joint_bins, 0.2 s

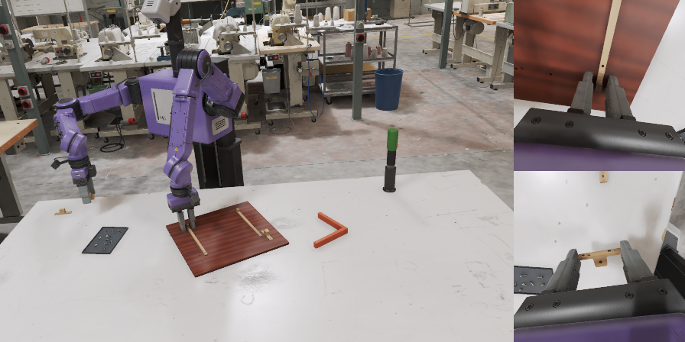R joints 85 33 88 93 54 103 78, 518 -99 833, -1 1 -100, -76 -65 0, 61. L joints 138 8 -6 113 3 -28 -120, 447 306 781, 0 0 -100, 86 -52 0, 23. Torso joints 677. Base. Camera 1343 1226 1562, -74 -51 -43, -54 84 -7

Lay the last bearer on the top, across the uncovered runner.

128 124 129 123 130 129 127 137 133 128 127 130 129 125 129 61 128 128 128 128
